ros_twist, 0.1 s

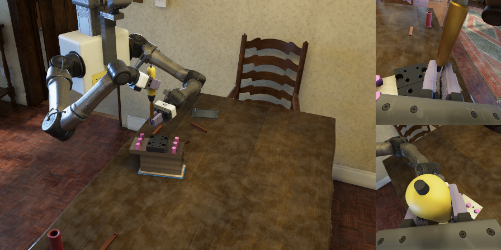R 526 -129 405, 15 87 -47, 98 -18 0, 35. L 523 -129 226, 8 -97 -23, -100 -9 0, 10. Base. Camera 1512 -1136 1046, -54 67 -51, 77 64 4

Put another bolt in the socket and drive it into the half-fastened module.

right_twist: {linear: {x: 0.000, y: 0.000, z: 0.000}, angular: {x: 0.00, y: 0.00, z: 0.00}}
right_gripper: {position: 0.020}
left_twist: {linear: {x: 0.000, y: 0.000, z: 0.000}, angular: {x: 0.00, y: 0.00, z: 0.00}}
left_gripper: {position: 0.015}
cmd_vel: {linear: {x: 0.000, y: 0.000}, angular: {z: 0.00}}
